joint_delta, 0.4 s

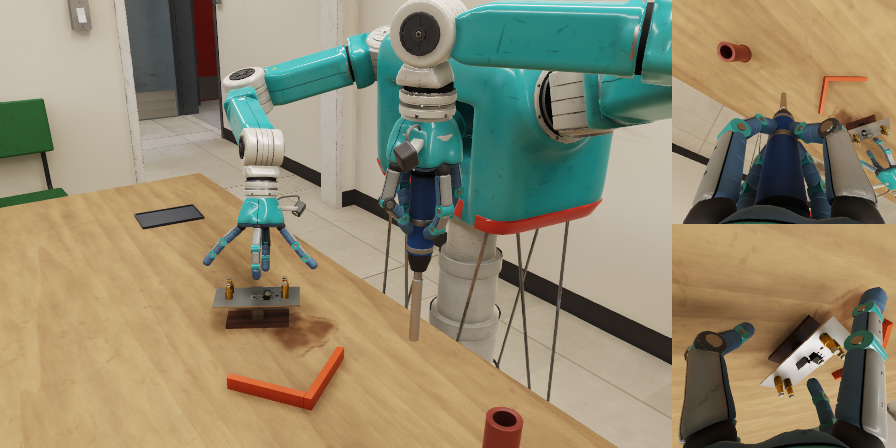R joints 69 37 -77 106 66 -64 21, 427 -40 830, 15 31 -94, 43 84 34, 85, tips 0 -49 123, 92 0 112, 0 49 124, -96 0 108. L joints 91 93 -73 125 -69 90 52, 352 342 1048, -2 -1 -100, 100 0 -2, 21, tips 0 15 120, 19 0 121, 0 -20 122, -17 0 122. Torso joints 425. Base. Camera 712 886 1315, -39 -84 -38, -91 42 1

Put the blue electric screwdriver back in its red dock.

R500500500500500500500501i504500496m500500500r500500500 L452646508446507523298485t500475483i462501469m499538469r539501466 B500500500
